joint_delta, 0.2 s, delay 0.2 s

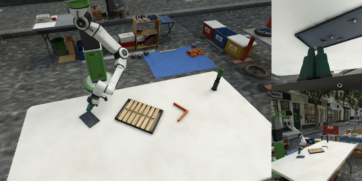R joints -76 46 117 93 -73 -48 56, 700 -93 59, 16 -57 -81, 97 26 0, 6. Torso joints 560. Base. Camera 1609 83 1032, -71 16 -68, 24 97 -3

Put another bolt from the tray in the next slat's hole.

R397490486632778378058494 T501 B500500500
